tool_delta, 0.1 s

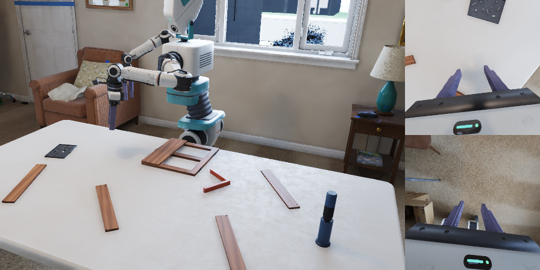R -479 698 2387, 0 100 0, 42 0 91, 53. L -411 608 1613, -13 99 -4, -29 0 96, 70. Base. Camera 767, 1 37 93, 100 -3 0

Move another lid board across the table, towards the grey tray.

R500500500 L511454516506513472500 B500500500
